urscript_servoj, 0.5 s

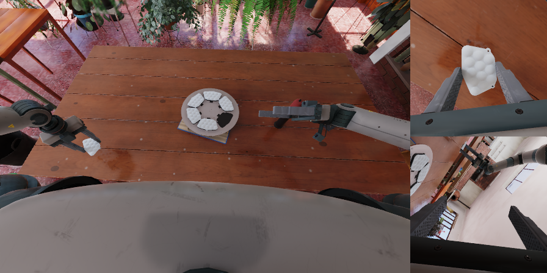R joints 47 74 -79 111 -3 53 119, 430 -210 271, 0 100 0, -50 0 87, 120. L joints 51 92 -86 116 -107 59 -106, 353 558 65, 0 0 -100, 70 -72 0, 64. Torso joints 762. Base. Camera 114 3 706, 43 2 -90, 5 -100 0
servoj([0.8124, 1.2987, -1.3815, 1.9451, -0.0549, 0.9270, 2.0736]) # right
rq_move(16) # right
servoj([0.8893, 1.5970, -1.4946, 2.0328, -1.8621, 1.0292, -1.8506]) # left
rq_move(128) # left
set_torso([0.762])
set_base([0.000, 0.000, 0.0000])

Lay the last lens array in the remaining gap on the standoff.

servoj([0.8065, 1.3024, -1.3812, 1.9213, -0.0531, 0.9560, 2.0654]) # right
servoj([0.9847, 1.4117, -1.4226, 2.2374, -1.9251, 1.2947, -1.1625]) # left
rq_move(148) # left
set_torso([0.765])
set_base([0.000, 0.000, -0.0001])
